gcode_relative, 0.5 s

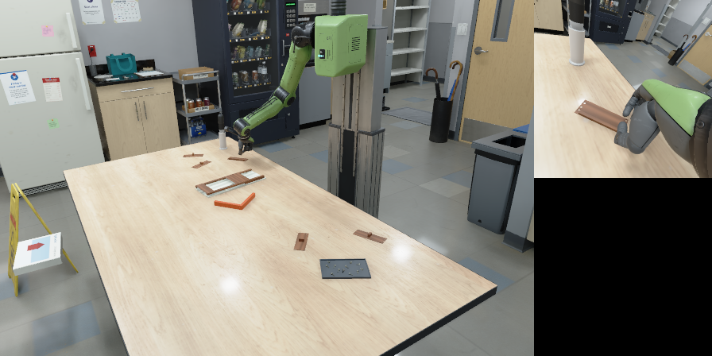R 247 -466 38, 10 -21 -97, -90 -44 1, 4, tips 17 33 106, 18 61 108, 6 43 74, -10 40 66. Base. Camera 1510 1160 778, -61 -69 -40, -74 67 -4

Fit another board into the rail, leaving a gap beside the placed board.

G91 G1 X-0.3 Y1.6 Z-34.4 A2.5 B0.5 C-0.8 S4.3
